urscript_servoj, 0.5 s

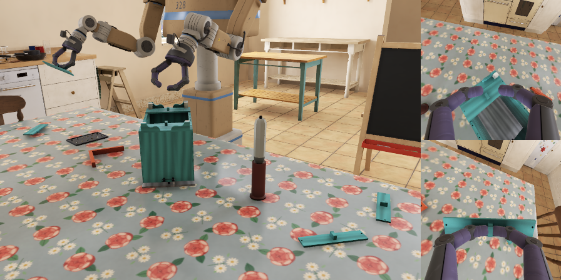R joints 19 -3 23 105 -6 -80 58, 523 -400 301, 66 -9 -74, 14 -96 24, 3, tips 0 -11 129, 0 8 130. L joints 28 -7 11 88 5 -74 82, 593 289 297, 67 -4 -74, 10 -98 15, 24, tips 0 20 130, 0 -20 131. Torso joints 678. Base. Camera 1313 1017 494, -75 -58 -33, -61 79 -1
servoj([0.3304, -0.0608, 0.4074, 1.8320, -0.1104, -1.4009, 1.0165]) # right
rq_move(249) # right
set_thumb([0.000, -0.011, 0.129]) # right
set_index([0.000, 0.008, 0.130]) # right
servoj([0.4877, -0.1250, 0.1939, 1.5438, 0.0942, -1.2864, 1.4381]) # left
rq_move(207) # left
set_thumb([0.000, 0.020, 0.130]) # left
set_index([0.000, -0.020, 0.131]) # left
set_torso([0.678])
set_base([0.000, 0.000, 0.0000])

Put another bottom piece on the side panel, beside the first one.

servoj([0.3434, -0.0716, 0.4461, 1.8159, -0.1274, -1.3950, 0.9958]) # right
rq_move(255) # right
set_thumb([0.000, -0.007, 0.127]) # right
set_index([0.000, 0.002, 0.127]) # right
servoj([0.4861, -0.1194, 0.1582, 1.5451, 0.1150, -1.2873, 1.4501]) # left
set_index([0.000, -0.021, 0.131]) # left
set_base([-0.004, 0.065, 0.0495])
